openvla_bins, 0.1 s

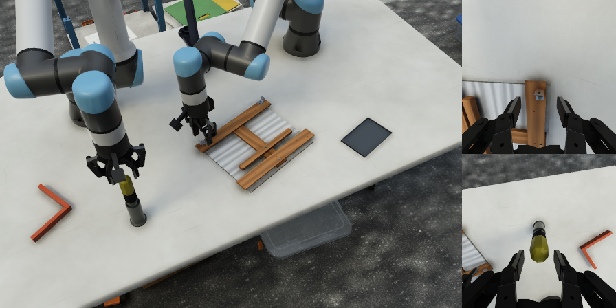R -265 50 1052, 1 63 78, -95 24 -18, 49. L -91 -60 1342, 9 69 72, -68 -49 55, 58. Camera 1073, -1 -62 -78

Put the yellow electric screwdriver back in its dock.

128 122 121 128 128 128 145 128 128 128 128 128 128 173
